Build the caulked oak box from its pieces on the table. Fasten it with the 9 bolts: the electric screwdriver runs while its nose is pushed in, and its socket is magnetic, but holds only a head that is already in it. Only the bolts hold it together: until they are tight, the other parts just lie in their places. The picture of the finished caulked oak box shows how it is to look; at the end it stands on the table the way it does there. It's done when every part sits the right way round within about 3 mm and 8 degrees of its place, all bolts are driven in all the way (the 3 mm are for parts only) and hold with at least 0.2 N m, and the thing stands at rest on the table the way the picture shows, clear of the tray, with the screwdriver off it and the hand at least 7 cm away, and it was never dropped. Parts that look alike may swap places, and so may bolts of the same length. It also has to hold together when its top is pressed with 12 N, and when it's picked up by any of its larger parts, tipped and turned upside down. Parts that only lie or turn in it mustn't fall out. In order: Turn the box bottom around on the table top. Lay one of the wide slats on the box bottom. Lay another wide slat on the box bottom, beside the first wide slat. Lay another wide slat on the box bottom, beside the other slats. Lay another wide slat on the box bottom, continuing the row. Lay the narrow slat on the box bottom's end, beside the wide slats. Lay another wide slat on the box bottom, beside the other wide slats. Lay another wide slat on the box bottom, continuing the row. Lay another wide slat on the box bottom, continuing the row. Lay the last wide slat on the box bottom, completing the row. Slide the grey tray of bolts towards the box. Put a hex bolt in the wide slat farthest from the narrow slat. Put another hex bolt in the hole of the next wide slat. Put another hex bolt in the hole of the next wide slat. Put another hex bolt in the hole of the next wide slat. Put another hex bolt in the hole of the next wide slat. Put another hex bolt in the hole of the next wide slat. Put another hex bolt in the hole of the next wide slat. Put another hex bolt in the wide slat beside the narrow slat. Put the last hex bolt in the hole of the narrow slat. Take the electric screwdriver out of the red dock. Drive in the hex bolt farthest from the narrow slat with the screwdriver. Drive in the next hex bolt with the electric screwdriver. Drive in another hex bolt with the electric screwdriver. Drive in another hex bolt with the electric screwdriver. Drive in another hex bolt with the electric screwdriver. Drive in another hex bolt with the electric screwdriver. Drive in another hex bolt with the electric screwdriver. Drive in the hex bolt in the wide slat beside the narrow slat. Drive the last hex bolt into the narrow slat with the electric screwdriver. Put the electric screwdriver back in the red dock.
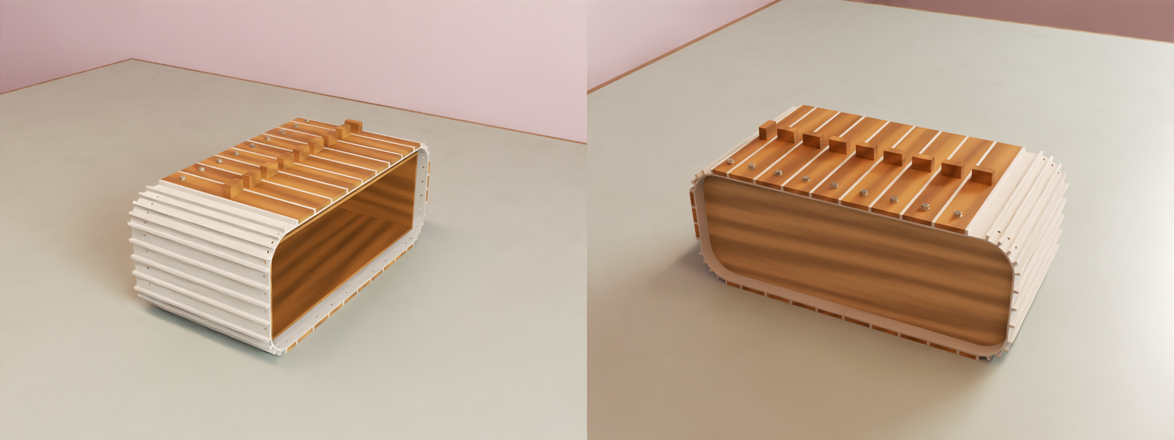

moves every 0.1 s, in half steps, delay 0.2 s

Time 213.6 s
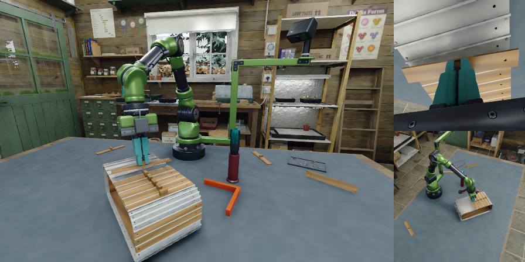C515 R462556361509599486584500554007e476468437

hold
R500500500
hold
hold
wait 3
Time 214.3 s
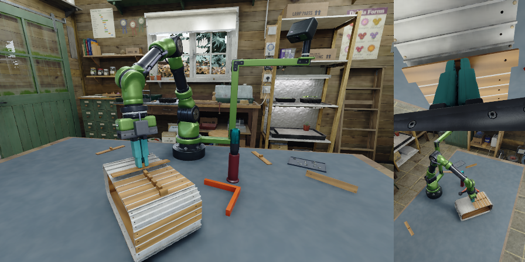C515 R462557361509599487581500558007e476468437

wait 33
R500504500498500499500
R498508499
R499510497498500499500
R499512497496500498500
R497510501
hold
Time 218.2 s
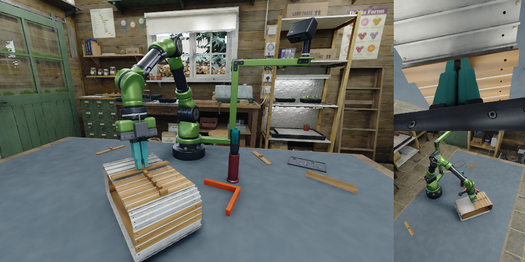C515 R462559360510598485581500558007e475469436

R499502502502500501500
R498502504505500503500
R499502502510500507500
R500504500515500510500
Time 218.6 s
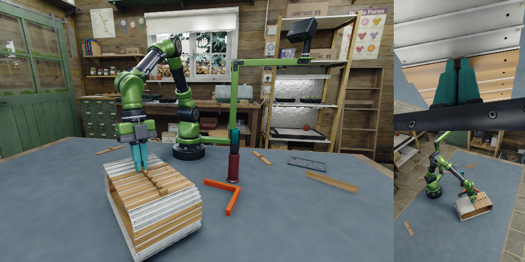C515 R461560361510598486581500558007e475469436

R503506499515500510500
R503506499512500511500
R503506499510500507500
R503506499507500504500
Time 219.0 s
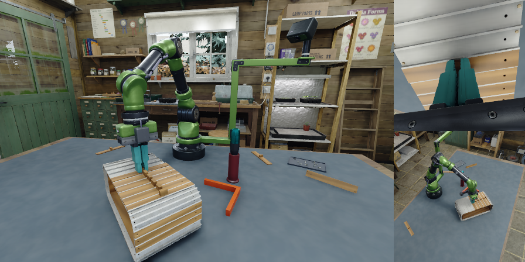C515 R461560361503600496581500558007e476471431

hold
hold
hold
hold
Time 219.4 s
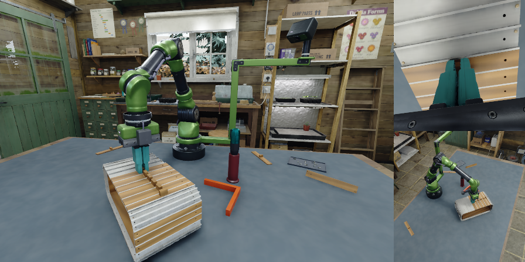C515 R461561361500600500581500558007e477471430

hold
hold
R503506499500500500515
hold
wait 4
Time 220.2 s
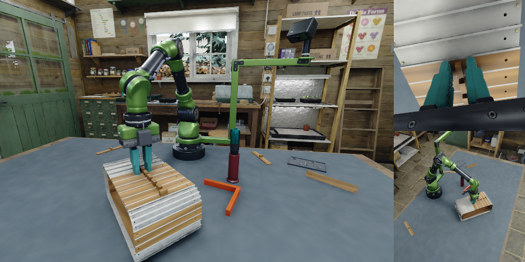C515 R462561361499600500581500558022e477471430

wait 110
R500498500
R500492500
R503476499500496500500
R509460500500494500500
R521448502498486499500
R532438507500476500500
